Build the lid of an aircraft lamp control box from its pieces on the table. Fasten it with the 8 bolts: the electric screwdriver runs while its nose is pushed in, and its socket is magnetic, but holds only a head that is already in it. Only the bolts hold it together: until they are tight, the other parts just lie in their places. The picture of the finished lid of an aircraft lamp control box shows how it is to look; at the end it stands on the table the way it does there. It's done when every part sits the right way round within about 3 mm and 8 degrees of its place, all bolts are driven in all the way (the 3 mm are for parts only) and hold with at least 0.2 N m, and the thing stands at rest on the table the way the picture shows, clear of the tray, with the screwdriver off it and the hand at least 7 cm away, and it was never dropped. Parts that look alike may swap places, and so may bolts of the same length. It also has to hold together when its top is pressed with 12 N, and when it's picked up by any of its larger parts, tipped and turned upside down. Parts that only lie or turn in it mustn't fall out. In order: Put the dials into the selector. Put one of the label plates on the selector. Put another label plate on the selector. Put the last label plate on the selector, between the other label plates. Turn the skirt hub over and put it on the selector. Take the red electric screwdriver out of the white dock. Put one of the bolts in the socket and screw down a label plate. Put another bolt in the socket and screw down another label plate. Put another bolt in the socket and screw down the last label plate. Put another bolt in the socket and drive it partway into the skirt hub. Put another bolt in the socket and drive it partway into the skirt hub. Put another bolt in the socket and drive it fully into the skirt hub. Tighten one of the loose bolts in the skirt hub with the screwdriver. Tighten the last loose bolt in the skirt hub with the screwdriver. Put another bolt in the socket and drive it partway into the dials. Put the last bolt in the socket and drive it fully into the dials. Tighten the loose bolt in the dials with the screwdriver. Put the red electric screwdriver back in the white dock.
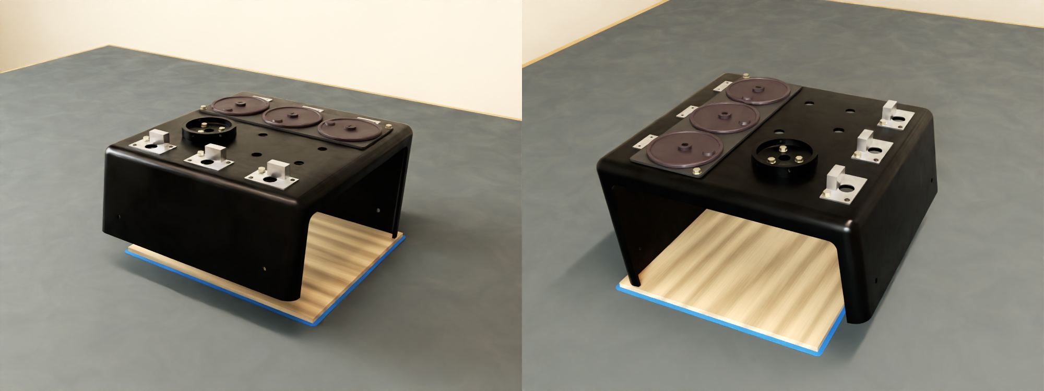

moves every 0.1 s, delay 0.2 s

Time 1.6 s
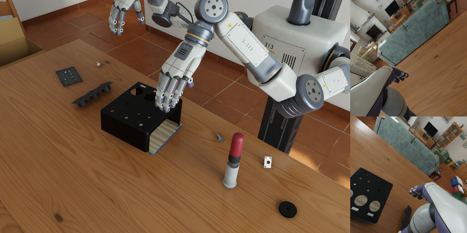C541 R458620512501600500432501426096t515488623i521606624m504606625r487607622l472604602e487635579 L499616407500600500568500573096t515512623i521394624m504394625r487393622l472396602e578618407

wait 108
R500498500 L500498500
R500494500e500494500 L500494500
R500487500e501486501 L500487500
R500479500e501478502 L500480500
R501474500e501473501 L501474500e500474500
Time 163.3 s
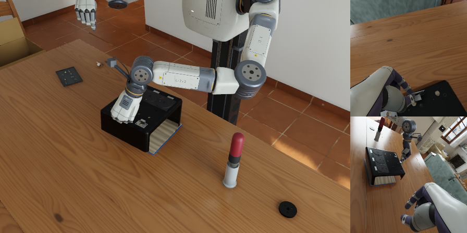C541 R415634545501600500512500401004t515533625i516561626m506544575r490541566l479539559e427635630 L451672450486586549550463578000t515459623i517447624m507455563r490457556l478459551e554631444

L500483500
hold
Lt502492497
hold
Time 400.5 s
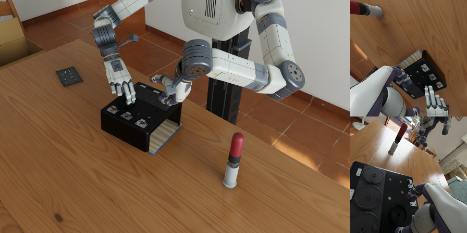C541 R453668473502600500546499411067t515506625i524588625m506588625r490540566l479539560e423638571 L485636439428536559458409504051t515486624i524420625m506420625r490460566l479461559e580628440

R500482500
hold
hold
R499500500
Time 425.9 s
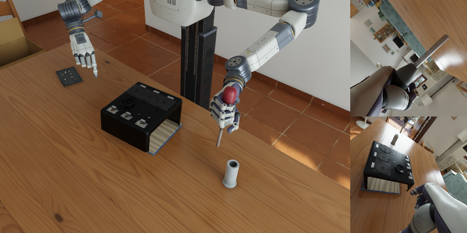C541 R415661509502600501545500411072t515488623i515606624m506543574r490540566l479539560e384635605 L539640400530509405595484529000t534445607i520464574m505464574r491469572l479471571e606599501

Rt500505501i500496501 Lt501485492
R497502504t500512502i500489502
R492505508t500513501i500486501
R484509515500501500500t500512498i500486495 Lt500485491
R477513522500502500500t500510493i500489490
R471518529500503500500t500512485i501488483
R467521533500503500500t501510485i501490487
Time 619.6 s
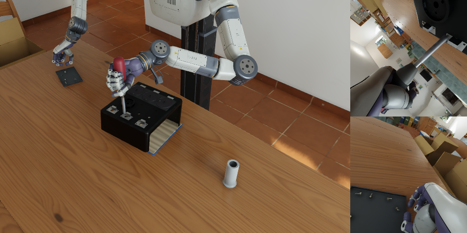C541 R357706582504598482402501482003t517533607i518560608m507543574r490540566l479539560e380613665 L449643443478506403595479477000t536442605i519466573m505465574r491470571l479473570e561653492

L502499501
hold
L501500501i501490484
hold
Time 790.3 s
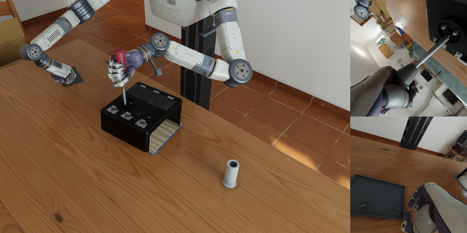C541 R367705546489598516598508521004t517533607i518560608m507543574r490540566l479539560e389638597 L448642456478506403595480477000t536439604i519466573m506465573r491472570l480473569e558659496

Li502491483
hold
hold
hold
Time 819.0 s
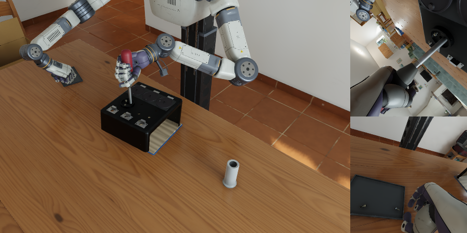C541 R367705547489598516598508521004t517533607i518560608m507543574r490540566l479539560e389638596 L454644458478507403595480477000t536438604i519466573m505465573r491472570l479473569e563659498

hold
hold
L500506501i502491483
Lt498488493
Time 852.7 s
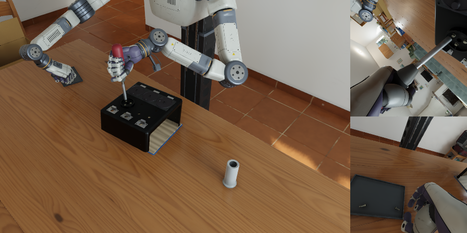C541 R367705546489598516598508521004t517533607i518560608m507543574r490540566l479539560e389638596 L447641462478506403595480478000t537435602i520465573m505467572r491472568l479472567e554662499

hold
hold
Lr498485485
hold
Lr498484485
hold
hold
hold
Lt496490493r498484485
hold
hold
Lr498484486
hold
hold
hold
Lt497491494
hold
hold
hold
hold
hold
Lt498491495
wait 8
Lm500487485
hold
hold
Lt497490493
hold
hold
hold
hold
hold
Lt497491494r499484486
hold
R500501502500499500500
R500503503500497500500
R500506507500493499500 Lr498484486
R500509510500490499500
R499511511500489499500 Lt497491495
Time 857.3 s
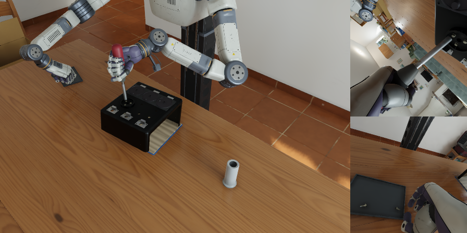C541 R367706547489598516597508522004t517533607i518560608m507543574r490540566l479539560e389638597 L447641462478506403595480478000t536435602i520465573m506467572r492472568l479472567e554662499

R499510509500492499500
R500508505501495500500
R500506502
R500505500500499500500
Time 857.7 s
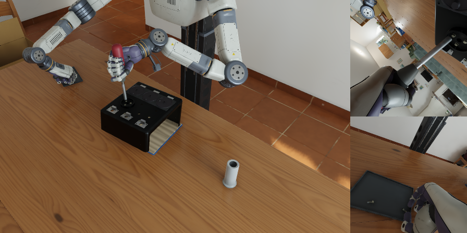C541 R367710551488598514593506535004t517533607i518560608m507543574r490540566l479539560e389639598 L447641462478506403595480477000t536435602i520465573m506467572r492471570l479472567e554662499

R500503500
Lr498485484
Rt500501500
hold
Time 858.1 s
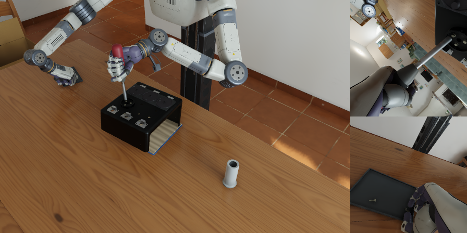C541 R367712551488598514593506537003t517533607i518560608m507543574r490540566l479539560e390640597 L447641462478506403595480478000t536435602i520465573m506467572r492471570l479472567e554662499

hold
Rt501500499 Lm499487486
Lr498486484
hold
R500501500
R500502500t499500501 Lr498486483
R500503500
Lt498491494
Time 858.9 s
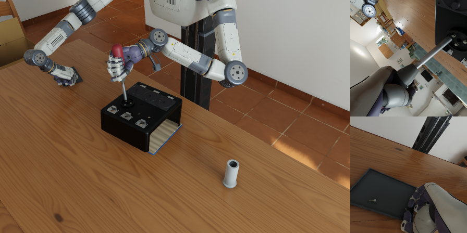C541 R367712551488598514593506537003t518534606i518560608m507543574r490540566l479539560e390640597 L447641462478506403595480478000t536435602i520465573m505467572r491471569l479472567e554662499

hold
L499500500m500487486
hold
Rt500499500
hold
Rt500503500i501495500
Rt500504500
hold
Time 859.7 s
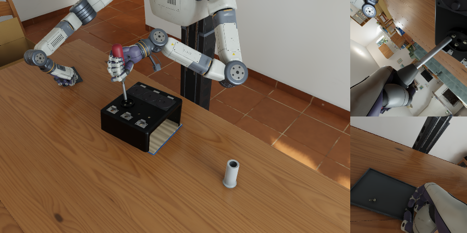C541 R367712551488598514593506537002t518534606i518560608m507543574r490540566l479539560e390640596 L447641462478506403595480478000t537435602i520465573m505467572r491472569l479472567e554662499

Ri500496501
R500503501t499501501i500496501
Rt499501501 Lt497491494
Rt500500499i500499500l500500499 Lr499486483
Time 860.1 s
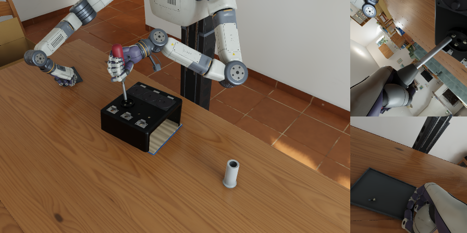C541 R367712551488598514593506537000t518538606i519555607m507543574r490540566l479539560e391640596 L447641462478506403595480478000t537435602i520465573m505467572r491472569l479472567e554662499

Rt500502499i500498499m500500497r500500497l500500498
Rl501500497
Ri500498499m500500497r500500497
Rt500502499m500500497r500500497l501500497
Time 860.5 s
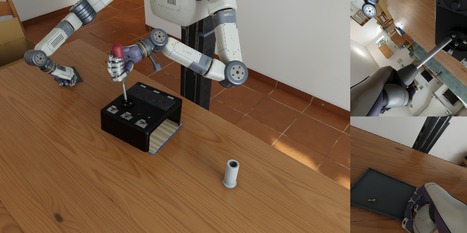C541 R367712551488598514593506537000t518538606i519552607m507543574r490540565l479539559e391640596 L447641462478506403595480478000t537435602i520465573m505467572r491472569l479472567e554662499

Rm500500497r500500497
Rm500500497
Rm500500497r500501498l500501499e510515499
Rl500501499
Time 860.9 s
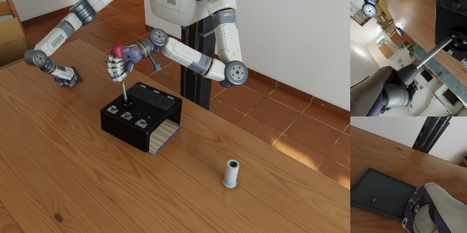C541 R367713551488598514593506537000t518538606i519552607m507544569r490540561l479539556e391640596 L447641462478506403595480478000t537435602i520465573m505467572r491472569l479472567e554662499

Lr498486482
R500502501t500503499i500497499r500501499l500501499
R500501501t500504499m500501498r500501498l500501498 Ll498488479
R500499501t500504498
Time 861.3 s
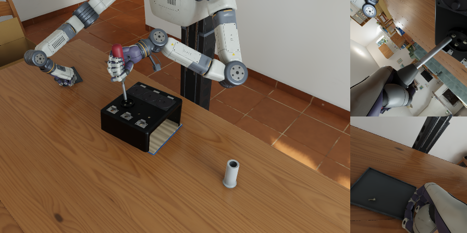C541 R367713551488598514593506537000t518538606i519552607m507544567r490541560l479540554e393644596 L447641462478506403595480478000t537435602i520465573m505467572r491472569l479472567e554662499

R500496501i501496498m500501497r499501498l500501498 Lt497491495
R500491501t501505498r499501498
R500486501
R500483501l500500499 Lr498485484
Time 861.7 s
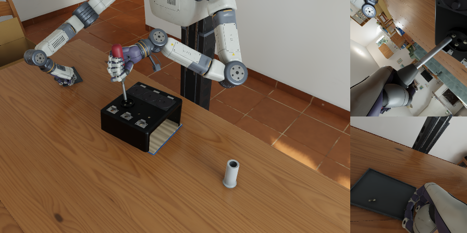C541 R367711551488598514593506537000t518539606i519552607m507545564r490542557l479541552e393644597 L447641462478506403595480477000t537435602i520465573m505467572r491473568l479472567e554662499

R500485500t500504498e493494506
R500489500
Lr498484485
Rm500500499 Ll499488478
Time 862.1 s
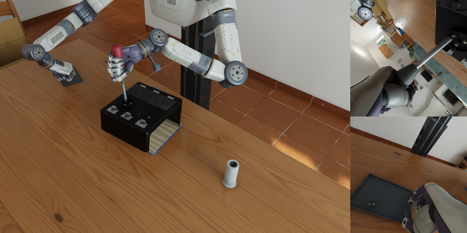C541 R367705551488598514593506537000t518539606i520552608m507545563r490543556l478542551e391643599 L447641462478506403595480477000t537435603i520465573m505467572r491473568l479472567e554662499

hold
hold
hold
hold
Lr498484485
hold
Lr498484486l499487478
Lt497490494
hold
hold
Lt497490493
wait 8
Ri501495497
hold
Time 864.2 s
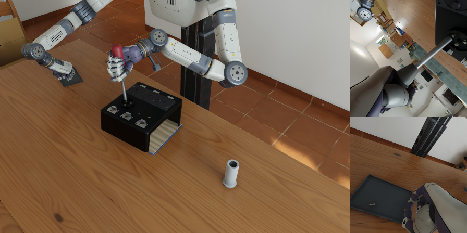C541 R367705551488598514593506537000t518539606i520552608m507545562r490543556l478542551e390642600 L447641462478506403595480478000t537435602i520465573m505467572r491472568l479472567e554662498

hold
Ri500495497
hold
Lt497491494
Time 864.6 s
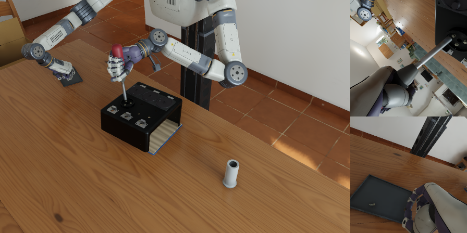C541 R367705551488598514593506537000t518539606i520552608m507545562r490543556l478542551e390642600 L447641462478506403595480478000t537435602i520465573m505467572r491472568l479472567e554662498

Rt501504498
hold
Lr498484486l498488479
hold
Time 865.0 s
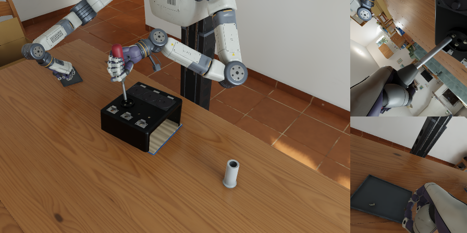C541 R367705551488598514593506537000t518539606i519552608m507545562r490543556l478542551e390642600 L447641462478506403595480478000t536435602i520465573m505467572r491472568l479472567e554662498

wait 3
Lr499485485
R500499500500501500500 L500499501t497491495
R501498499499503499500 L497497503501501500500
R503496497498506498500e496496503 L493494506501502500500
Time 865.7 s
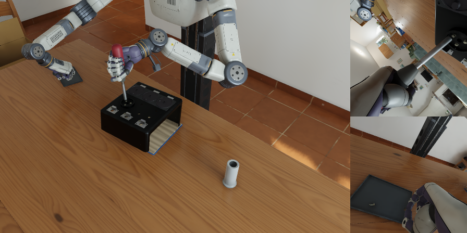C541 R367705551488598514593506537000t518539606i519552608m507545562r490543556l478542551e390642600 L447641462478506403595480478000t536435602i520465573m505467572r492471570l479472567e554662498

R507494494497512496500 L486492513501505500500r498485484
R510491491496518494500 L478491521501507500500l499487478
R513489489494524492500e497505515 L470491528501510500500
R514487488493527491500 L464491533502511500500
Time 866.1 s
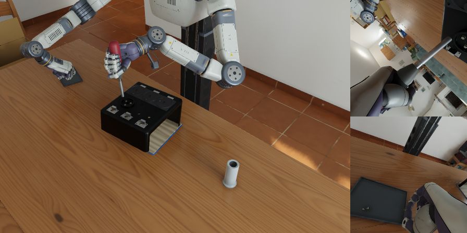C541 R369703549493599513597503525000t518539606i519552608m507545562r490543556l478542551e389641601 L443639466474507404594480473000t537435602i520465573m505467572r492471570l479472567e551662498

R514487488494528490500 L462491535502512500500
R514488488495527488500 L461491536501513500500
R513488488497527486500 L461492535501513501500
R513489488499526484500 L462492536502513501500r498486483
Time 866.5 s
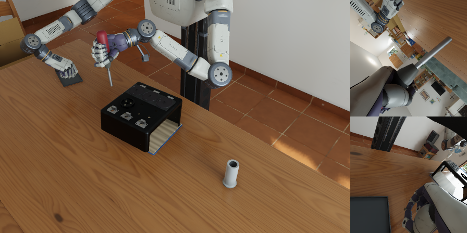C541 R375698544509599504599491488000t518539606i519552608m507545562r490543556l478542551e388644607 L427635479459507409589480459000t537435602i520465573m505467572r491471569l479472567e539663497

R512489489500525483500 L462492535502513500500
R512490489501525482500 L461492534502513500500t497491494
R511490490502524481500 L464494531502512500500
R511491489502523481500 L470496527501510500500
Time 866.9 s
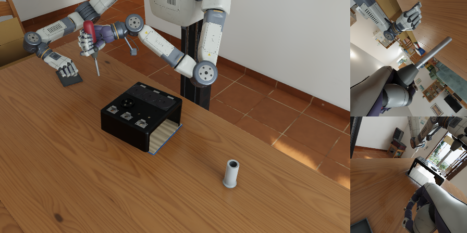C541 R382693539531595496584470454000t518539606i519551608m507545562r490543556l478542551e390650613 L411632494444508418580482443000t537435602i520465573m505467572r491472569l479472567e526661498

R512491489503522480500 L479498519501508500500
R512491490503521479500 L488500511501505500500
R512492490504520477500 L494500505
R511493490505519476500 L498501502
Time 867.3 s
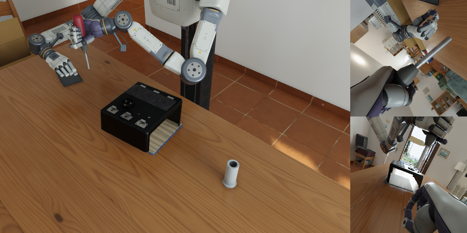C541 R387689534554583486554453430000t518539606i519551608m507545562r490543556l478542551e394656618 L399631504434508426573483433000t536435602i520465573m505467572r491472569l479472567e515659499

R511493490505518475500
R511493491505518476500
R512493491505518476500t500504499
R512492491505517475500
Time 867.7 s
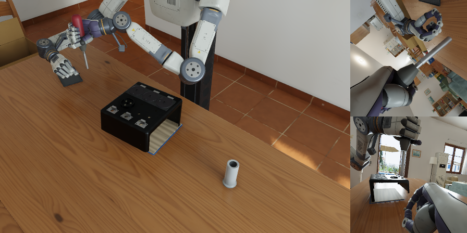C541 R393685529573563474516447417000t518539606i519551608m507545562r490543556l478542551e400663623 L398632505433508426572483433000t536435602i520465573m505467572r491472569l479472567e514659499

R512493491504515474500 Ll498488479
R512494492504514474500i501495496 Ll499488479
R512495492504513473500 Lr499486483
R513494491504513472500 Ll499488479
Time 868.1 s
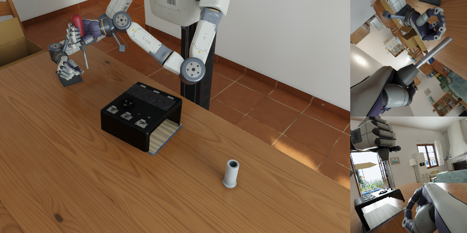C541 R398680525584537459478455414000t518539606i519551608m507545562r490543556l478542551e409671628 L398632505433508426572483433000t536435602i520465573m505467572r491472569l479472567e514659499

R513494491504512472500 Lt498491494
R514494492504512472500e525512512
R513494492504511474500
R513494492504510476500
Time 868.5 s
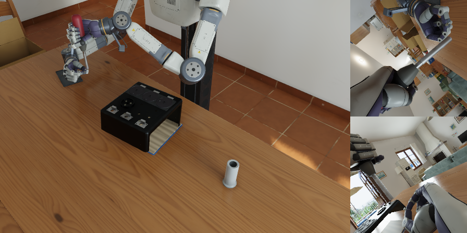C541 R403677520584507446449475418000t518539606i519551608m507545562r490543556l478542551e420677632 L398632505433508426572483433000t537435602i520465573m505467572r492472569l479472567e514659499

R511493492502508482500 Lr498486482
R510494493501506487500t500504497i500497499
R508494494501503493500t500505497i501496498
R506496495
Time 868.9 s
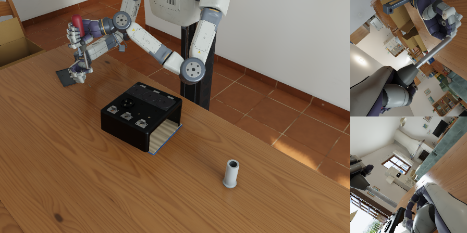C541 R407673517575485435434496425000t518540606i519550606m507545562r490543556l478542551e429680636 L398632505433508426572483433000t537435602i520465573m505467572r491472569l479472567e514659499

R504496496i501496498
R503498498
Lt497491495r498485484
hold
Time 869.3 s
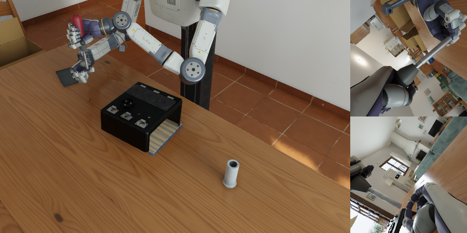C541 R410671515573482434433500426000t518540606i520550607m507545562r490543556l478542551e430681636 L398632505433508426572483433000t537435602i520465573m505467572r491473568l479472567e514659499

hold
Lr498484485
hold
hold
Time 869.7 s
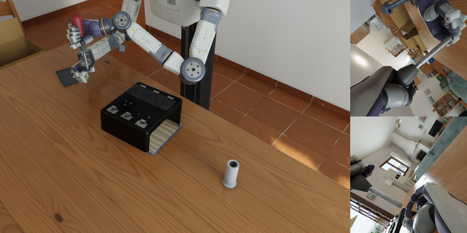C541 R410671515573482434433500426000t518540606i520550607m507545562r490543556l478542551e430681636 L398632505433508426572483433000t537435603i520465573m505467572r491472568l479472567e514659499

hold
hold
hold
Lr498484485l498488479
hold
Lt497490494
hold
Lr498484486
hold
Lt497490493l499488479
hold
hold
hold
Lm500487485
hold
hold
hold
hold
hold
hold
hold
Ll499487478
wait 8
Li501493479
Lr498484486
Lt496491494
hold
hold
hold
Li502493479l498488479
hold
hold
Lm500487486r498485484
hold
hold
Lt498491495
hold
Ll499487478
hold
Lr499485483
hold
hold
Lm499487486
hold
Lr498486483
hold
hold
hold
hold
Lt497491493
hold
hold
hold
hold
hold
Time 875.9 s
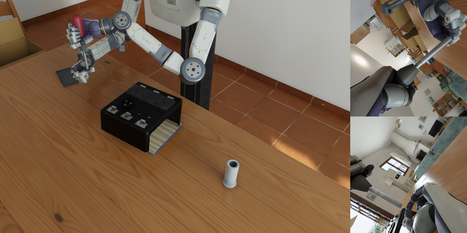C541 R410671515573482434433500426000t518540606i520550607m507545562r490543556l478542551e430681636 L398632505433508426572483433000t537434601i520465573m505467572r491472569l479472567e514659499

Lt498492495m500487486r498486482
hold
Lt497492496
hold
Ll499488479
hold
hold
hold
hold
hold
Li502493479
Lr498484484
hold
hold
Lr498484485
Ll498488479
Lt498491494
hold
hold
hold
hold
Lr498484485l499487479
hold
Lt497491495
Lr498484486
hold
hold
hold
hold
Lm500487485
hold
Lt497491494
hold
hold
hold
Lt497491494
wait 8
Ll498488478
hold
hold
hold
R500500500501500501500t500504498i500497498m500500501
R499502501503501503500t500500499i499502500m500499505r500498502l500500502 Lt497491495
R498505502506501506500t500496500i499508500m500498508r500498507l501498506
R496509504510501510500t500493501i499510501m499499506r500499506 Ll499487478
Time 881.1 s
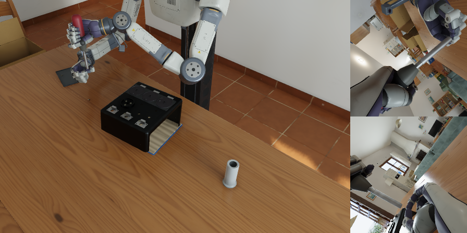C541 R410671515573483434433500426000t518540606i520550607m507545562r490543556l478542551e430681636 L398632505433508426572483433000t537435602i520465573m506467572r491472569l479472567e514659499

R494512505514501514500t500494501r500499504l500499503
R493515506518501517500m500500502r500500502l500500502
R493517506520501518500m500500502r500500502
R493517506520502519500m500500502r500500502l500500502
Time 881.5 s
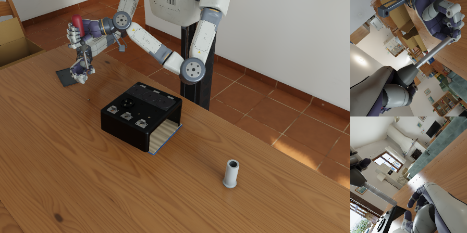C541 R408676516573501432432501427001t518535606i519559608m506543570r490541562l479540556e422677642 L398632505433508426572483433000t537435602i520465573m506467572r491472569l479472567e514659499

R494517506520502519500m500500502r500500502
R494516506520501520500m500500502l500500501
R494517505520502520500m500500502r500500501 Lr499484486
R493517504520502520500l501499501
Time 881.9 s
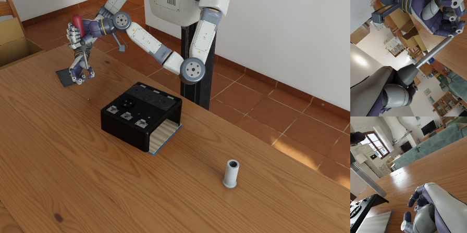C541 R405684518567538436430503429003t518533606i518560608m506543572r490540565l478540558e404665648 L398632505433508426572483433000t537435602i520465573m506467572r491472569l479472567e514659499

R493518504520502519500
R493519503520502519500 Lt497491494r498484486
R494519503520502519500
R494518503520502520500
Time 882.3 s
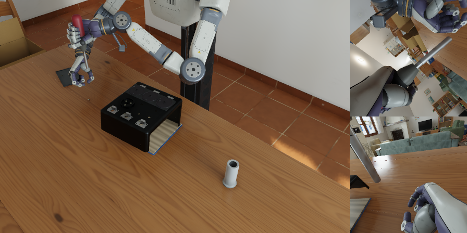C541 R402693521550571450428503431003t518533606i518560608m506543574r490540566l479539559e404665644 L398632505433508426572483433000t537435602i520465573m506467572r492472569l479472567e514659499

R495518503519502519500
R496516503518501517500
R497513502514501513500
R498509502510501509500
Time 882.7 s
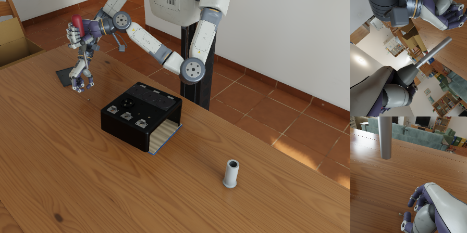C541 R399702523527592472425502434003t518533606i518560608m506543574r490540566l479539559e404667636 L398632505433508426572483433000t537435602i520465573m506467572r492471570l479472567e514659499

R499506501506501506500 Lm499487486
Lr498485484
hold
hold
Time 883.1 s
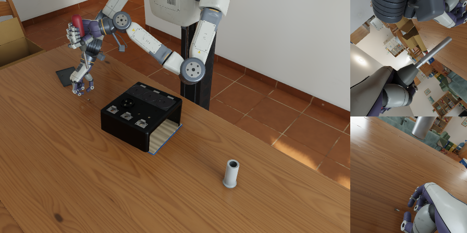C541 R397706524513598486424501435003t518533606i518560608m506543574r490540566l479539559e405667630 L398632505433508426572483433000t537435602i520465573m506467572r492471570l479472567e514659499

Ll498488479
hold
hold
hold
Lr498485483
hold
hold
Ll499487479
Lr498485483
hold
hold
Lm500487485
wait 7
R501501499500498500500 Lm500487486r498486482
R502502498500496500500
R503505495500493500500
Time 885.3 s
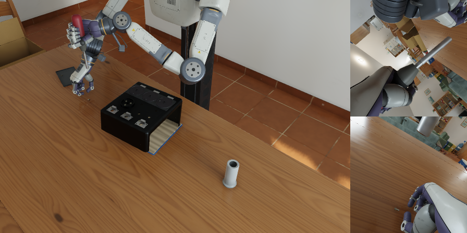C541 R397706524512598487424501435003t518533606i518560608m506543574r490540566l479539559e405667630 L398632505433508426572483433000t537435602i520465573m505467572r491472569l479472567e514659499

R504509492500490500500
R505511490500489500500
R504510492500491500500
R503508496500495500500
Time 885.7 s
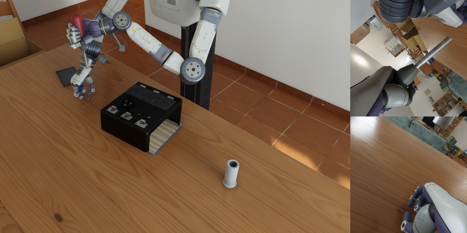C541 R398709522513598488432501427003t518533606i518560608m506543574r490540566l479539559e404667629 L398632505433508426572483433000t537435602i520465573m506467572r491472569l479472567e514659499

R502507499
R501505500499499500500
R500504500 Lr499485482
R500502500500500500500
